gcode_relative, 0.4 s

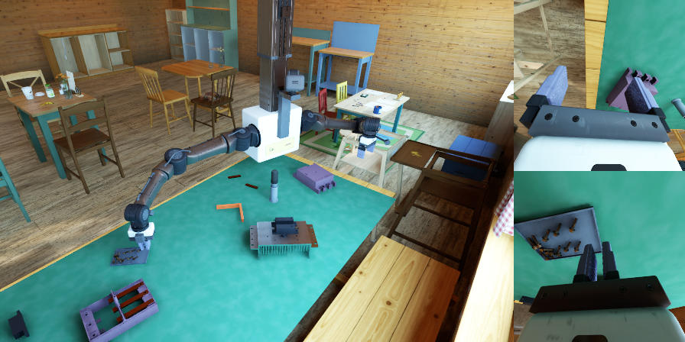R 265 -857 66, 0 0 -100, 48 88 0, 13. L 396 369 207, 0 0 -100, 17 -98 0, 94. Base. Camera 1313 -997 1024, -70 48 -53, 56 83 0

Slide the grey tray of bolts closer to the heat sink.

T1 G91 G1 X0.6 Y-0.6 Z-35.7 A0.0 B0.0 C0.5 S13.0
